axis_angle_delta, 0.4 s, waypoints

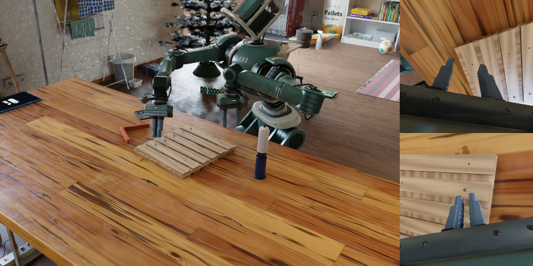R 554 166 825, 23 42 -88, 67 -72 -17, 11. L 287 299 893, -1 0 -100, 99 -12 -2, 42. Base. Camera 965 1601 1592, -34 -82 -45, -93 38 2

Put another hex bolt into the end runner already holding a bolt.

right position: -2.8 -8.2 0.6; rotation: 0.37 0.54 -0.76 30.2
left position: 0.0 -0.1 0.0; rotation: 0.60 -0.56 0.56 0.3
base: 0.0 0.0 0.0
